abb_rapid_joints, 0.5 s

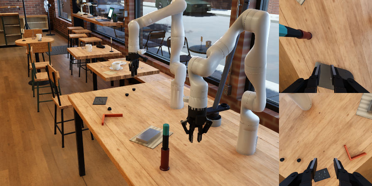R joints 1 2 23 112 -1 66 154, 347 -434 1029, -1 0 -100, 73 68 0, 43. L joints -22 19 -16 102 6 60 114, 454 398 978, -1 0 -100, -94 35 0, 26. Camera 1146 1254 1576, -42 -84 -35, -90 44 0
T_ROB_R: MoveAbsJ [1.4,2.5,22.6,111.9,-1.1,66.4,154.4], vmax, fine, tool0;
T_ROB_R: g_MoveTo 42.7;
T_ROB_L: MoveAbsJ [-22.2,19.0,-16.0,102.1,5.9,59.9,114.5], vmax, fine, tool0;
T_ROB_L: g_MoveTo 26.0;

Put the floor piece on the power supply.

T_ROB_R: MoveAbsJ [-12.1,9.3,32.3,115.6,-5.7,56.4,158.8], vmax, fine, tool0;
T_ROB_R: g_MoveTo 42.1;
T_ROB_L: MoveAbsJ [-27.2,26.0,-6.5,99.8,3.6,54.1,98.8], vmax, fine, tool0;
T_ROB_L: g_MoveTo 25.4;
